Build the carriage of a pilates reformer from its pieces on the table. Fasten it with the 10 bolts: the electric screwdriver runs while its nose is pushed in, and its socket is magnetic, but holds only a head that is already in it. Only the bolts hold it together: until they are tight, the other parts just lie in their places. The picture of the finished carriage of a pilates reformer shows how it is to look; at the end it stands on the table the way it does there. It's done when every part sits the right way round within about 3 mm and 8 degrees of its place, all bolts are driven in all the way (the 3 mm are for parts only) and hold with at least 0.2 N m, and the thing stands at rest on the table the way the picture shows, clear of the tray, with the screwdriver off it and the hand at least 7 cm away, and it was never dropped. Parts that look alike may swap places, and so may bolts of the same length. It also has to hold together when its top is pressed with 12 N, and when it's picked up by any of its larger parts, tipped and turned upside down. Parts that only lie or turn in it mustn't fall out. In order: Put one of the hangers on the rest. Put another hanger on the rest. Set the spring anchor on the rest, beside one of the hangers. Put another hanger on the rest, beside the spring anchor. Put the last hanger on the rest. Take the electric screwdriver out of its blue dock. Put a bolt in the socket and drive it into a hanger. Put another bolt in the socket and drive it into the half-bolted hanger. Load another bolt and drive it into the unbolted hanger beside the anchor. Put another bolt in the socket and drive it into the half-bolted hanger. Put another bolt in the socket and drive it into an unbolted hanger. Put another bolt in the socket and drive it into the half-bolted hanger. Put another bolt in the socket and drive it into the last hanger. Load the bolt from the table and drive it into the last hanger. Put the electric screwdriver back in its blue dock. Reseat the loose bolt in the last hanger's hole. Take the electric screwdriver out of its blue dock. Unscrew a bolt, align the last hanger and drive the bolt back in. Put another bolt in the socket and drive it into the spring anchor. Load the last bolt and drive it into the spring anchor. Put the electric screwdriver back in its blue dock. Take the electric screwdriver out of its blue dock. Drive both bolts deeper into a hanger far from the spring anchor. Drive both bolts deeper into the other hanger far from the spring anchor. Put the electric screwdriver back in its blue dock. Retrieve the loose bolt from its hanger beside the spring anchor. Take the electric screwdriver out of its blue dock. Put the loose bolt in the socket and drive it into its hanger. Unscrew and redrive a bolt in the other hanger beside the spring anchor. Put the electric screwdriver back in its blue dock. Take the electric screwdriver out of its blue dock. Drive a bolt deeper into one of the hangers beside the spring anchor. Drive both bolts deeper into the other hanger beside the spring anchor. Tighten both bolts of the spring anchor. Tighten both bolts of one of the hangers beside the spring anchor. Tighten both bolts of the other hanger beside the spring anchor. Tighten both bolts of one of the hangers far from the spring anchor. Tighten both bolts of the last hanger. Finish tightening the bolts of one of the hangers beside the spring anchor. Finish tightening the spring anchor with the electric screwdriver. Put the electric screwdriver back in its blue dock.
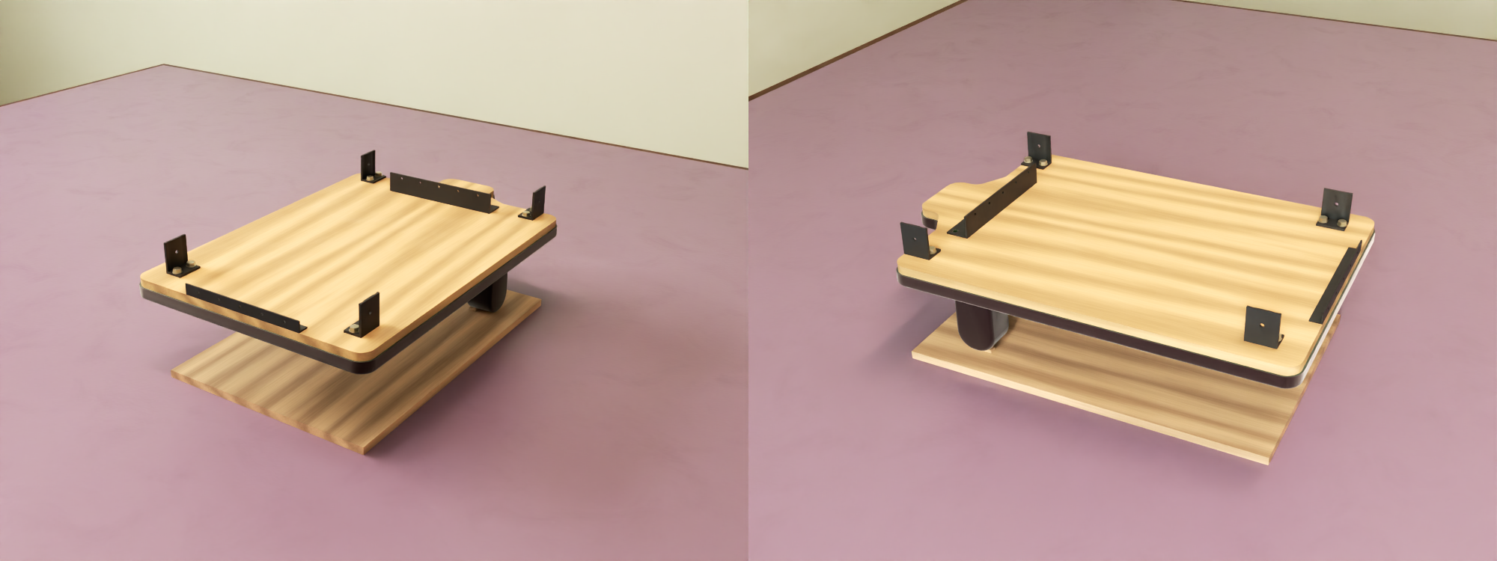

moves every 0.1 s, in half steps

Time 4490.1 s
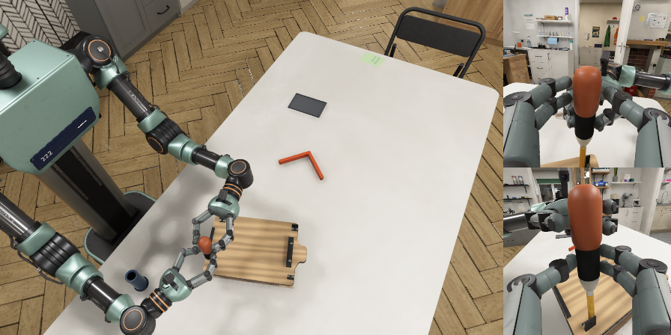C556 R459721329566501575575499434023t500481643i512521645m488521645e354718329 L461710332464498407407500536038t500528645i512474646m488474646e416716430

Lt500496500i500504500m500504500
Li500504500m500504500
Lt500496500i500499500m500501500
Lt500495499i500504499m500504499
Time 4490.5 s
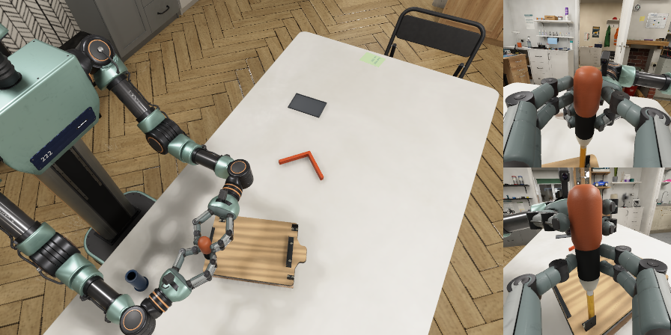C556 R459721329566501575575499434023t500481643i512521645m488521645e354718329 L461710332464498407407500536032t500525645i512476647m488476647e416716430

Lt500482494i500515496m500514496
Lt500472487i500525491m500524491
Lt500469484i500527489m500526489
Lt500468484i500527489m500527489
